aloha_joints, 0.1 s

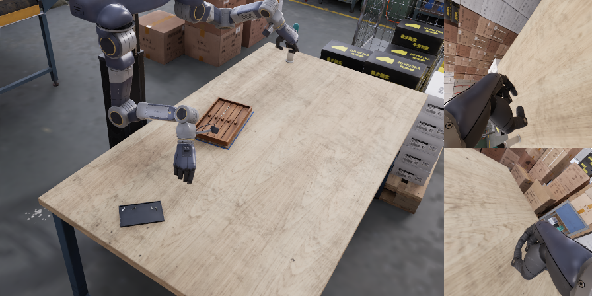R joints -6 4 1 101 -37 -82 54, 452 -284 70, 3 -11 -99, 61 -78 10, 0, tips 18 39 106, 19 52 108, 7 45 65, -10 42 58, -21 41 53. L joints 85 67 -67 106 40 -94 9, 416 497 278, -19 37 -91, -97 -24 11, 13, tips 18 -27 106, 17 -67 107, 7 -43 74, -10 -40 66, -21 -39 59. Torso joints 609. Base. Camera 1098 -1188 1115, -39 68 -62, 84 54 7
[1.475, 1.169, -1.173, 1.857, 0.706, -1.642, 0.151, 0.14, 0.018, -0.027, 0.106, 0.017, -0.067, 0.107, 0.007, -0.043, 0.074, -0.010, -0.040, 0.066, -0.021, -0.039, 0.059, -0.105, 0.063, 0.009, 1.768, -0.641, -1.433, 0.950, 0.00, 0.018, 0.039, 0.106, 0.019, 0.052, 0.108, 0.007, 0.045, 0.065, -0.010, 0.042, 0.058, -0.021, 0.041, 0.053, 0.609, 0.000, 0.000, 0.000]

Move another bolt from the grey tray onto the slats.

[1.475, 1.168, -1.173, 1.857, 0.706, -1.642, 0.151, 0.14, 0.018, -0.027, 0.107, 0.017, -0.067, 0.107, 0.007, -0.043, 0.075, -0.010, -0.040, 0.065, -0.021, -0.039, 0.059, -0.175, 0.056, -0.056, 1.784, -0.626, -1.446, 0.940, 0.00, 0.018, 0.042, 0.104, 0.019, 0.049, 0.106, 0.007, 0.045, 0.065, -0.010, 0.043, 0.058, -0.021, 0.041, 0.052, 0.609, 0.000, 0.000, 0.000]
